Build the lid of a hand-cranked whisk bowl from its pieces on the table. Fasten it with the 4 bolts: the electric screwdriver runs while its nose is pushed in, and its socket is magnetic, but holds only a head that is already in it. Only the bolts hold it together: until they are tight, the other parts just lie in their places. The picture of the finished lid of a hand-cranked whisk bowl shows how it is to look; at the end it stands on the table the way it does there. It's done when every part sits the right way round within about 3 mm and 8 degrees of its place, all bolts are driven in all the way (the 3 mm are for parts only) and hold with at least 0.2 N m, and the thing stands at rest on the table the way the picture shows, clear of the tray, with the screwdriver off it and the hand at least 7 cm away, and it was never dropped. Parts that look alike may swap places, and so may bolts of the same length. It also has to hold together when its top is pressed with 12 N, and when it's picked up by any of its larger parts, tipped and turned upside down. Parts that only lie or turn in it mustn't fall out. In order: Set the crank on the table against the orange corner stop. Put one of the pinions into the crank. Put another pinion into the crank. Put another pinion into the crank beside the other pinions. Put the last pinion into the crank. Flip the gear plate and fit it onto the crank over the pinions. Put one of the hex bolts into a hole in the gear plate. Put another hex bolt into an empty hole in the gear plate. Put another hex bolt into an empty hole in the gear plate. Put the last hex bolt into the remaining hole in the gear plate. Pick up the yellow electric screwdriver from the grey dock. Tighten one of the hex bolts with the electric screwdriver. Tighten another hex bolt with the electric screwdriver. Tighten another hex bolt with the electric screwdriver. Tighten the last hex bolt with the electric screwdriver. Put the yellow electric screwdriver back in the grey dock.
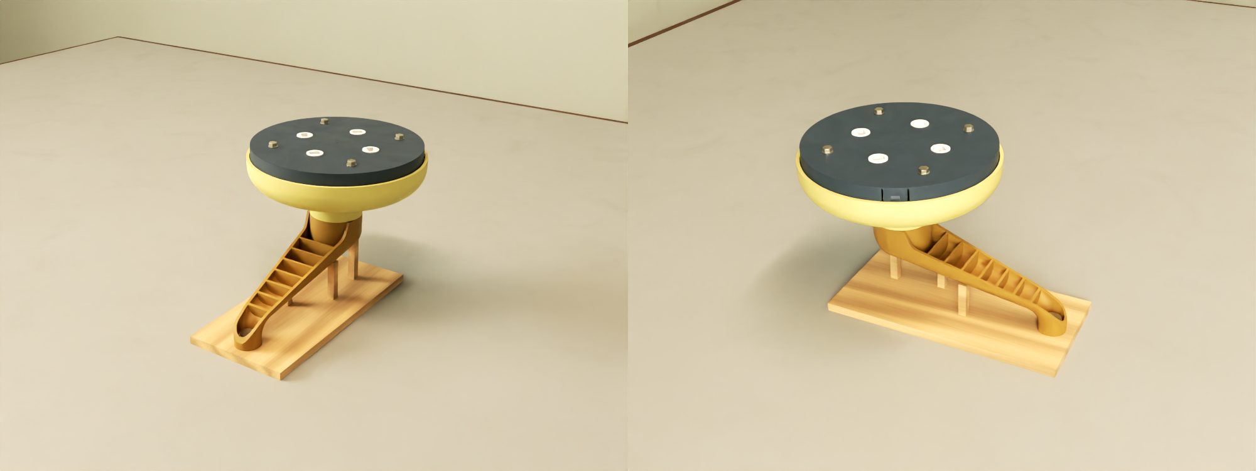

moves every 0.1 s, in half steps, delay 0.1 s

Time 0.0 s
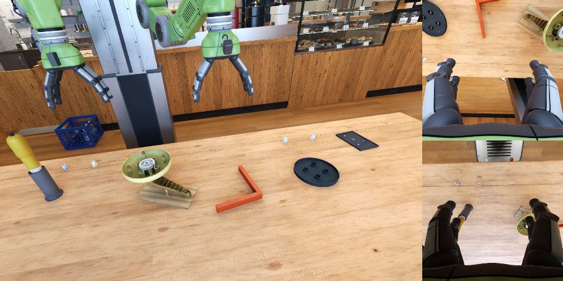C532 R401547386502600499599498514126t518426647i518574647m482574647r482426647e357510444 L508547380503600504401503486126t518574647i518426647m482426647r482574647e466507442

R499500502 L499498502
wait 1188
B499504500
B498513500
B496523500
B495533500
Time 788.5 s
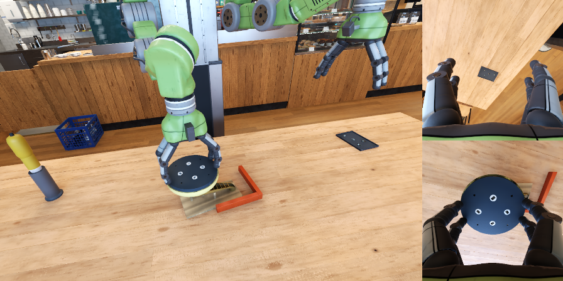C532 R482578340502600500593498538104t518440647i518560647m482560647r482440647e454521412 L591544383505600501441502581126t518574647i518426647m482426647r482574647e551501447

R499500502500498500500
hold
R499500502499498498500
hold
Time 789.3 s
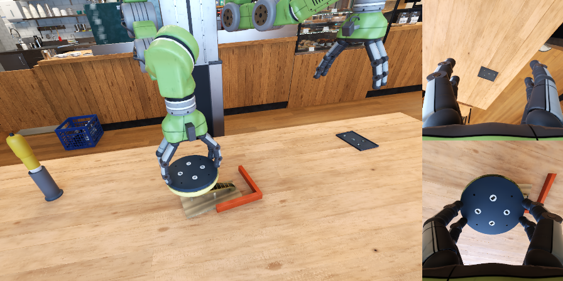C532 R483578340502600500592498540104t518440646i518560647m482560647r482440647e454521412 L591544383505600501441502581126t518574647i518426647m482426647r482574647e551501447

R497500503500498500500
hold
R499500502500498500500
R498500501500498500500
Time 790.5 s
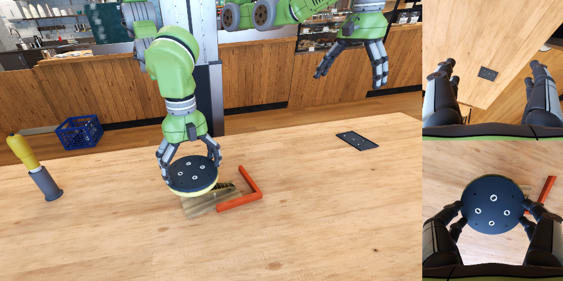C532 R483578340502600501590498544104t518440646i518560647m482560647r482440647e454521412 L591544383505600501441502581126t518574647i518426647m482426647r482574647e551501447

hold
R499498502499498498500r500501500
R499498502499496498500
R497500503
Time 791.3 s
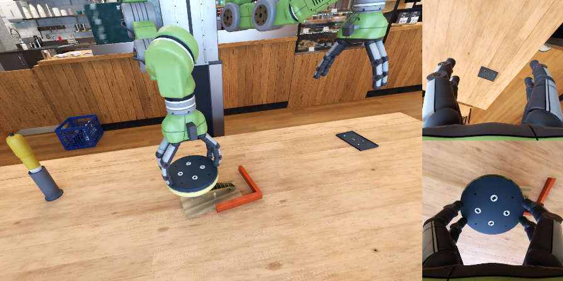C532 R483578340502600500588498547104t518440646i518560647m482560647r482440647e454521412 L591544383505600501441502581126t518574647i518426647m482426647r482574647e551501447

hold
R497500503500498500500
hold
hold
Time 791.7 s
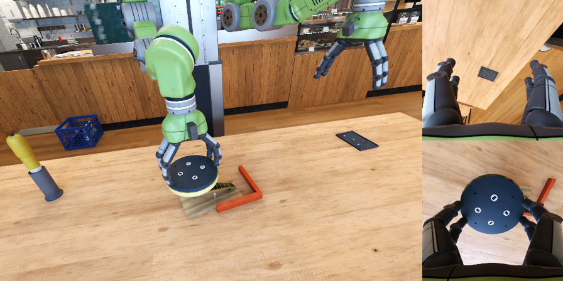C532 R483578340503600500588498548104t518440646i518560647m482560647r482440647e454521412 L591544383505600501441502581126t518574647i518426647m482426647r482574647e551501447

R498500501
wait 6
Rt501500500
hold
Ri500499500r500499500
hold
hold
Rt499500500
hold
R499498502r500501500
R499496502
R499492502
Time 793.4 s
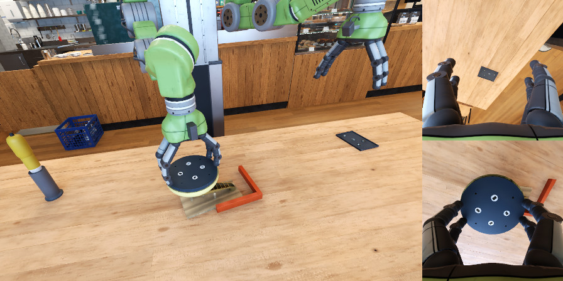C532 R483578340502600500588498548103t518440646i518560647m482560647r482440647e454521412 L591544383505600501441502581126t518574647i518426647m482426647r482574647e551501447

R499488502
R498488501
R498490501
hold
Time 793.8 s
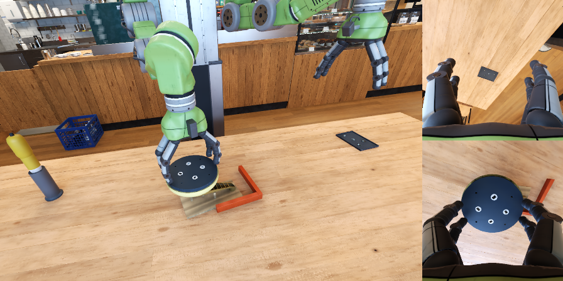C532 R483576340503600500588498548103t518440646i518560647m482560647r482440647e454521412 L591544383505600501441502581126t518574647i518426647m482426647r482574647e551501447

R499496502
hold
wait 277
L499500502
R497492503 L504506505498494501500
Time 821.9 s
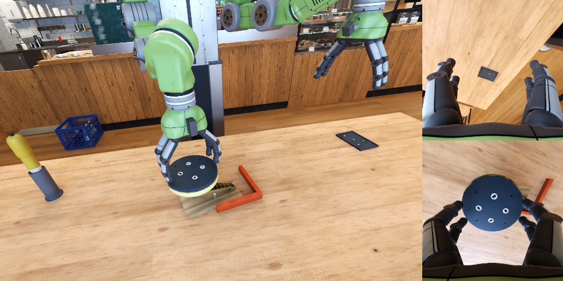C532 R483575340502600500588498548103t518440646i518560647m482560647r482440647e454521412 L591544383505600501441502581126t518574647i518426647m482426647r482574647e551501447

R499486502 L513516509498488501500
R498480501 L525534516496476501500
R498478501 L536552519494466502500
R499478502500498500500 L548566524492458502500
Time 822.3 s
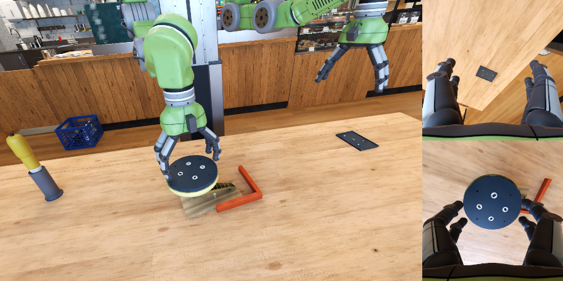C532 R483572340503600500588498548103t518440646i518560647m482560647r482440647e454520412 L595550385504600499431503572126t518574647i518426647m482426647r482574647e552506449

R497476503500496500500t500498500i500502500m500502500r500498500 L555572528492452502500t500497500i500503500m500503500r500498500
R491478498500484500500 L554572529492452500500t500493502i500510503m500510503r500491503
R484482496502470499500t500498500i500503500m500502500r500497500 L548564524492456500500t500485504i500523506m500523506r500477506
R477486492500456500500t500496500i500504500m500504500r500496500 L539552521494464500500t500473505i500540505m500540505r500459505
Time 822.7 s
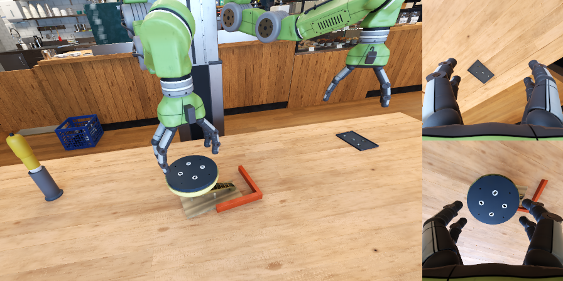C532 R482568340503600500585498553106t518439647i518561647m482561647r482439647e454519411 L606563389503600496412504548126t518571647i518430647m482429648r482571648e555512451

R472488489500446500500t500498500i500502500m500502500r500498500 L531542516494470500500t500471503i500543501m500543501r500456501
R470490489500442500500t500494500i500506500m500506500r500494500 L525534514494476500500t500473499i500541495m500541495r500459495
R471490491500442500500t500499500i500502500m500502500r500498500 L520528513496480499500t500482496i500526492m500526492r500474492
R471490493500442500500t500494500i500506500m500506500r500494500 L520526511496480501500t500480491i500522486m500522486r500478486
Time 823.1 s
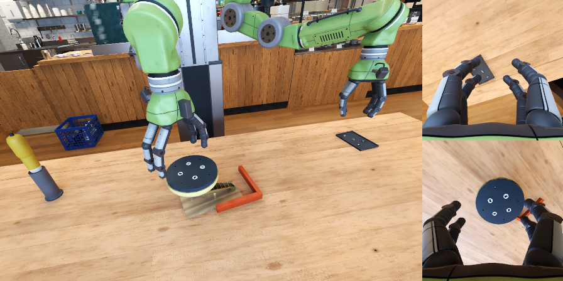C532 R477566337502600501554498584117t518433647i518566647m482566647r482434647e451518409 L615574393503600492403505524039t518535651i518481650m482480650r482519650e557516454

R473490491500442500500t500499500i500501500m500501500r500499500 L519524509496482501500t500487492i500507491m500507491r500493491
R473490491500442500500t500494500i500506500m500506500r500494500 L520524511496482501500t500517499i500466502m500466502r500535502
R473490491500442500500t500499500i500501500m500501500r500499500 L518526512496482501500t500517500i500474499m500475498r500525498
R473490491498440501500t500496500i500504500m500504500r500496500 L517524510498482499500t500507494i500482489m500483489r500517489
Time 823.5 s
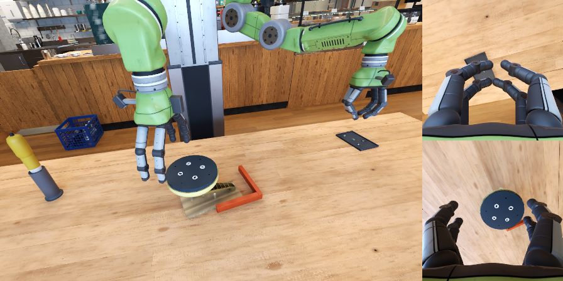C532 R472564335502600503513497599126t518429647i518571647m482572647r482429647e449518407 L620580395502599490401503510038t518532646i518477644m482477644r482523645e559518455

R471490491498442501500 L518524512498482499500t500497491i500489497m500489497r500511497
R473490493500450500500 L520526511496482501500t500500492i500495495m500495495r500505495
R478490494500456500500 L520528511496482501500t500497491i500502495m500502495r500498495e511514501
R484494496500470500500 L519526509496482501500t500494493i500510492m500510492r500490492
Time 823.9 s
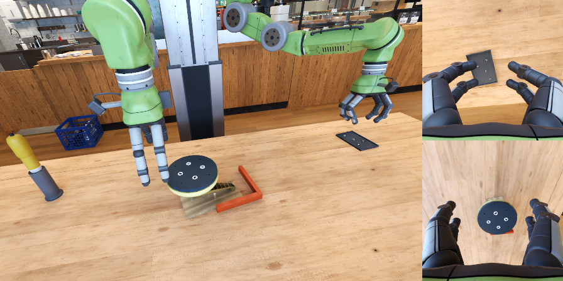C532 R467562333501600503472497596126t518426646i518574647m482574647r482426646e447518406 L625586397503599488400503496053t518534637i518465637m482465637r482535637e561520455

R491496498500482500500 L517524510496482501500t500494495i500510495m500510495r500490495
R496496499500492500500 L517522510496482501500t500494499i500509499m500509499r500491499
L515522510498484501500t500495500i500512500m500512500r500489500
L511516509498488499500t500495500i500511500m500511500r500490500
